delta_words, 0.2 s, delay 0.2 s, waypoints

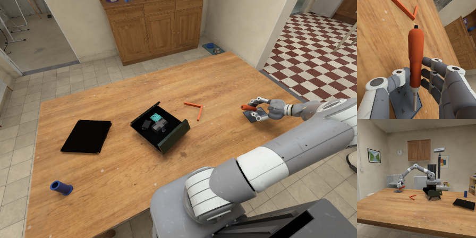R 468 684 620, -57 58 59, 14 -64 76, 23, tips 0 -26 175, 30 19 178, 0 20 178, -30 21 178. Base. Camera 775, 0 79 62, 100 0 0

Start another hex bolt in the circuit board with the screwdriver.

R left 2 up 1 away 3 tipaway 0 close 15t500523491i500489496m500487496r500488496 B500500500
